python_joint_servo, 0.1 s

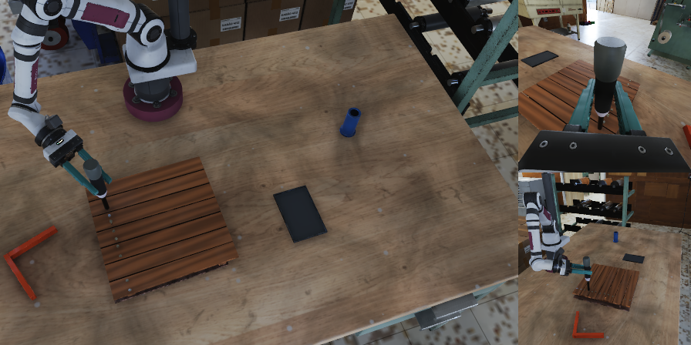R joints 63 42 117 52 91 -6, 354 -190 171, 81 51 -29, 53 -85 0, 30. Camera 1003 -117 1210, -47 24 -85, 32 94 8
arm.servo_j([1.106, 0.733, 2.050, 0.904, 1.582, -0.098])
arm.gripper.move(0.030)

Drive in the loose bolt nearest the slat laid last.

arm.servo_j([1.102, 0.736, 2.051, 0.910, 1.566, -0.101])
arm.gripper.move(0.000)
